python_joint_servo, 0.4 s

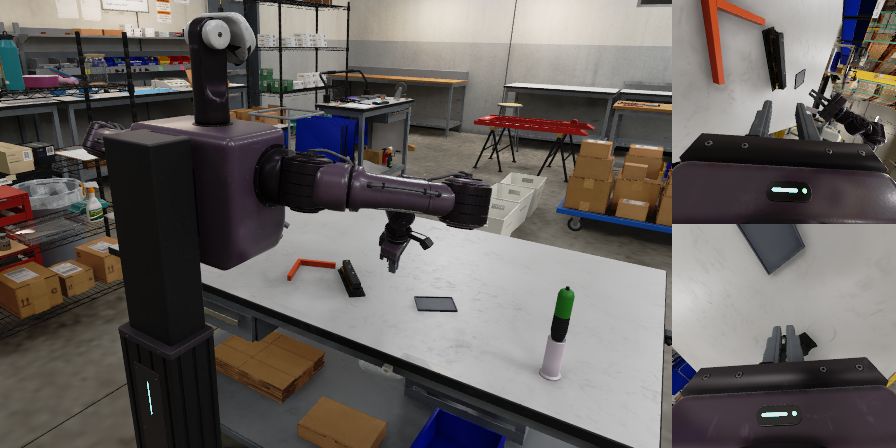R joints 79 63 -94 111 -57 -16 39, 502 -215 118, 33 19 -92, -94 -4 -35, 6. L joints 78 82 -109 124 -12 13 -30, 435 137 171, 37 -78 -50, 22 -45 87, 32. Torso joints 726. Base. Camera -654 -758 719, 79 51 -35, 55 -84 2
right.servo_j([1.386, 1.096, -1.641, 1.941, -0.992, -0.273, 0.674])
right.gripper.move(0.006)
left.servo_j([1.354, 1.431, -1.905, 2.156, -0.205, 0.227, -0.521])
left.gripper.move(0.032)
torso.move(0.726)
base.move(0.000, 0.000, 0.000)

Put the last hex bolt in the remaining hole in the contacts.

right.servo_j([1.365, 1.132, -1.691, 2.052, -0.843, -0.372, 0.099])
right.gripper.move(0.000)
left.servo_j([1.352, 1.428, -1.907, 2.153, -0.202, 0.227, -0.523])
